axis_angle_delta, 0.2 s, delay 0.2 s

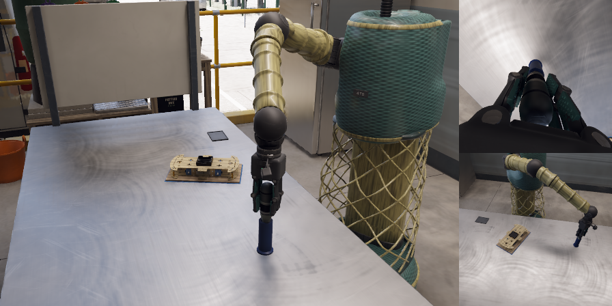R 938 87 150, 1 0 -100, 25 -97 1, 35. Base. Camera 1798 690 750, -70 -60 -39, -65 76 -1

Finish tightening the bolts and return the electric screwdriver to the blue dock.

position: -0.1 0.0 0.0; gripper: 6.0
base: 0.0 0.0 0.0
